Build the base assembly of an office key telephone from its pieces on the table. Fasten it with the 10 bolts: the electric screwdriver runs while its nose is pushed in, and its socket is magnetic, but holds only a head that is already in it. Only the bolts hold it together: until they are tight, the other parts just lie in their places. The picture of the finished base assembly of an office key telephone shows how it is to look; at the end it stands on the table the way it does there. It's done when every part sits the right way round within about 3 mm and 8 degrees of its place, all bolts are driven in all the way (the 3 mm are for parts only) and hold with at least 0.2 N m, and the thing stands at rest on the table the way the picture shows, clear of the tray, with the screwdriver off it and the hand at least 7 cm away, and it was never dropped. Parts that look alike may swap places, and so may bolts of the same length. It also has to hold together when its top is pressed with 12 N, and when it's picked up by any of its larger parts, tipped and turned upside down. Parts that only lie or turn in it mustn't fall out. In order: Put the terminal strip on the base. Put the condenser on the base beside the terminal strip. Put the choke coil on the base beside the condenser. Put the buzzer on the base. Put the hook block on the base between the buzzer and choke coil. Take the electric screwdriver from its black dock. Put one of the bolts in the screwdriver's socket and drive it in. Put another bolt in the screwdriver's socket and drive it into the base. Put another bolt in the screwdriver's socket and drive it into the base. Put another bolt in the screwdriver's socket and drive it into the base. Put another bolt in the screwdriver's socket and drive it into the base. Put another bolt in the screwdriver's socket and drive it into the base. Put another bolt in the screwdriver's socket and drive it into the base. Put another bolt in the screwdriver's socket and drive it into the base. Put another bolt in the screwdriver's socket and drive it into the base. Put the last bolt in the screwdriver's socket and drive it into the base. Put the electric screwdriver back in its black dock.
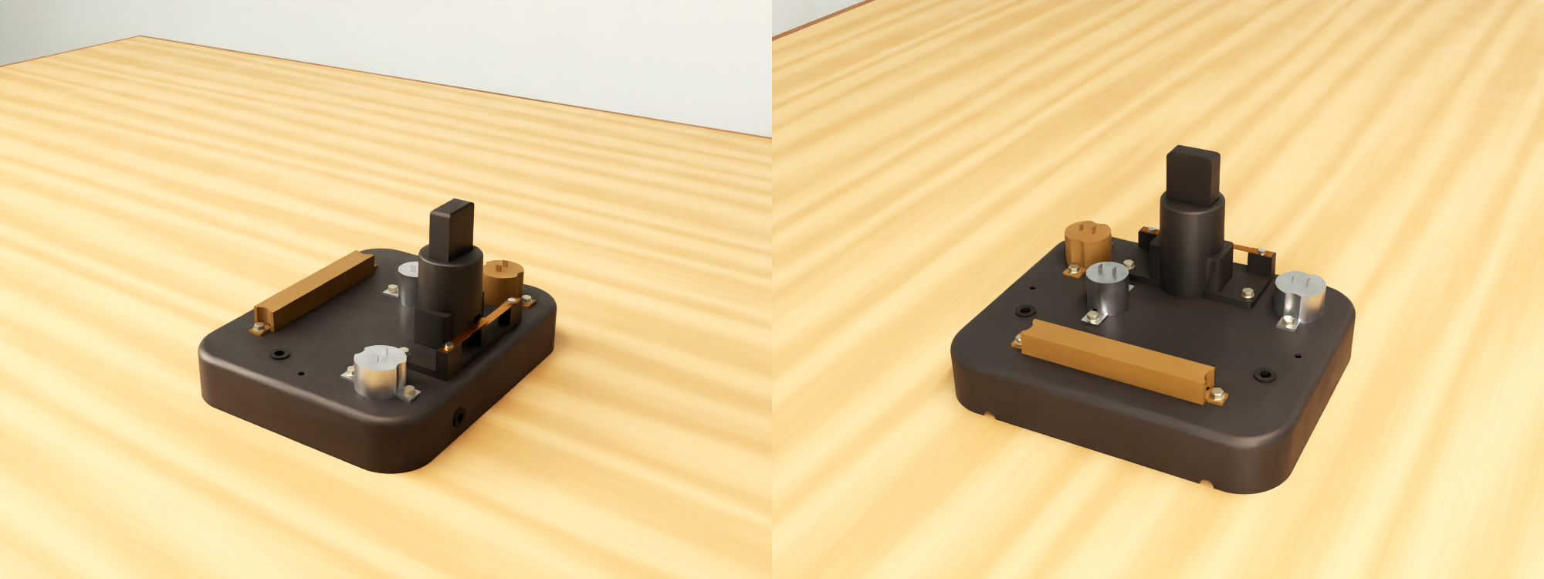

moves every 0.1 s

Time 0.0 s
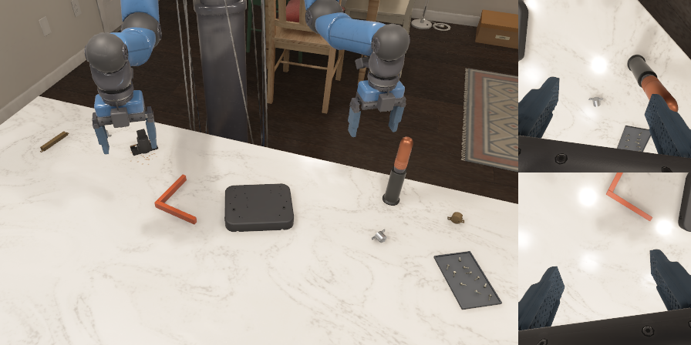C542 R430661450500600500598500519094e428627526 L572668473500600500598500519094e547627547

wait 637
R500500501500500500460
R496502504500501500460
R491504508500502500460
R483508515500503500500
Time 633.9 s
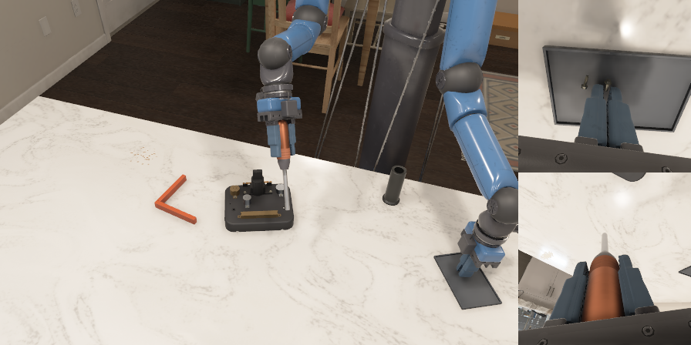C542 R517670452508580440580531552032e539636561 L625726410492600501503501400006e620637483

L501502500
L501502501
L500502501
hold
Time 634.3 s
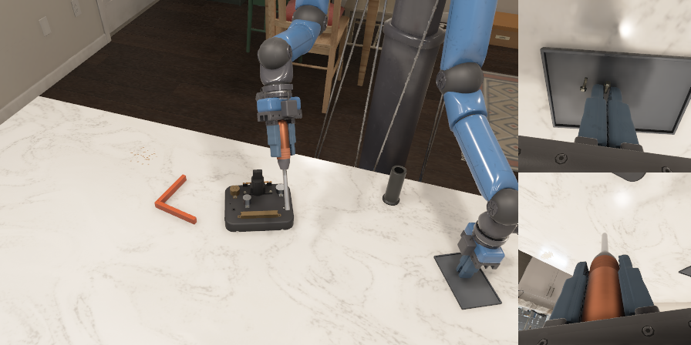C542 R517670452508580440580531552032e539636561 L625727410492600500503501400006e620637482

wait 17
L500502501500500500494
hold
hold
hold
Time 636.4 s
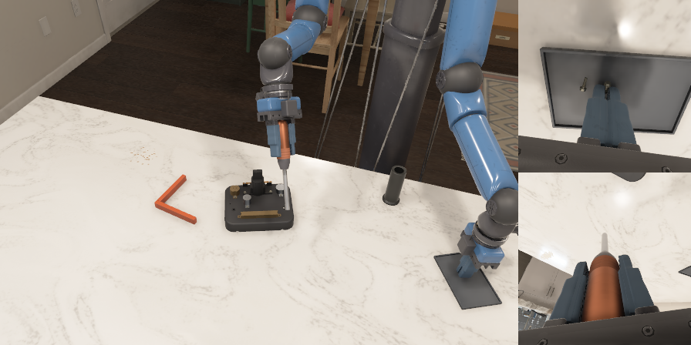C542 R517670452508580440580531552032e539636561 L625727410492600500503500400003e620637482

hold
L500502502
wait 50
L500501501
L500499501
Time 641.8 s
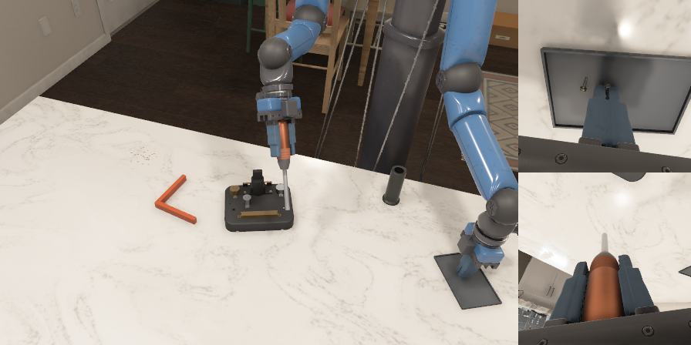C542 R517670452508580440580531552032e539636561 L625727410492600500503500400001e620637483

L498496501500499501500
L492491502500495503500
L485489504500489505500
L475489505500480509500
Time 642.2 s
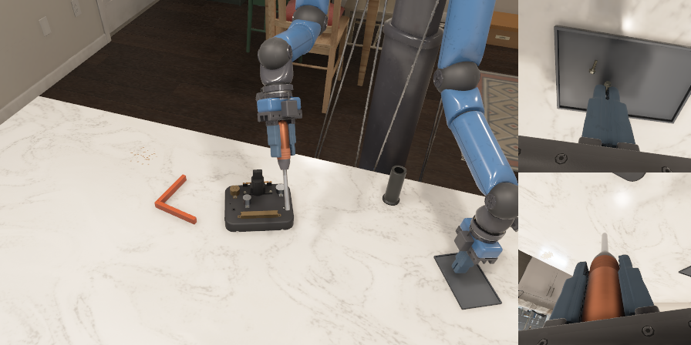C542 R517670452508580440580531552032e539636561 L621724411488599499511501401001e619638486

L466490506500473513500
L457491507501469516500
L452492508503467518500
L451492507506466520500
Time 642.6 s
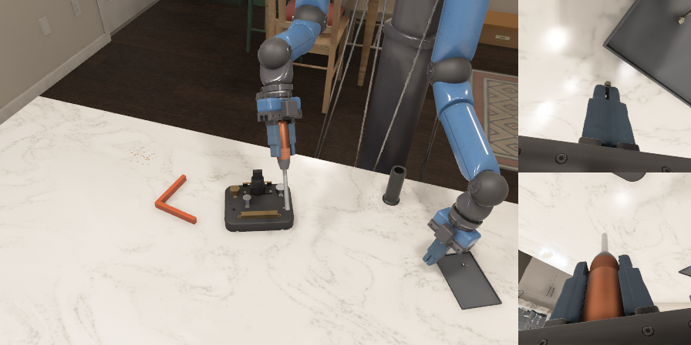C542 R517670452508580440580531552032e539636561 L601720414466594490558513420001e618639494

L452491506508466521500
L453491506509468521500
L454491506511469522500
L454491507513470523500
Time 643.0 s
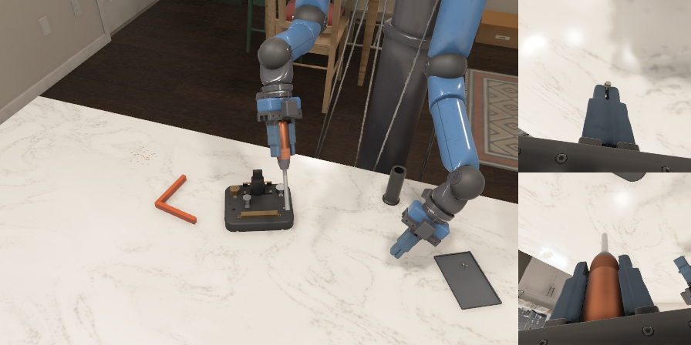C542 R517670452508580440580531552032e539636561 L580716417445582482580545459001e618639501

L453491508514471524500
L453490508516473525500
L453490507518475525500
L453490508519476525500
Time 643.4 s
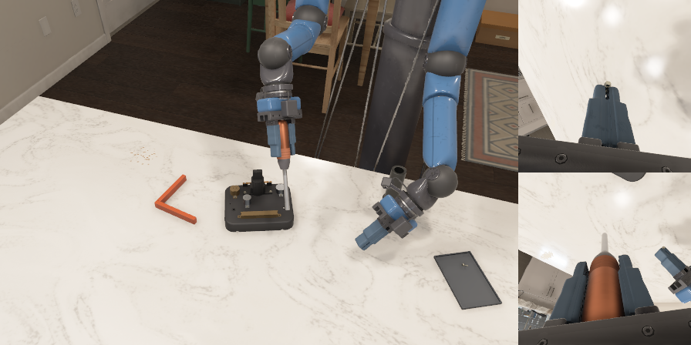C542 R517670452508580440580531552032e539636561 L559712420427564475565576506001e618639505

L454490509520478526500
L455490509522480527500
L455490508523482527500
L455490508524484527500
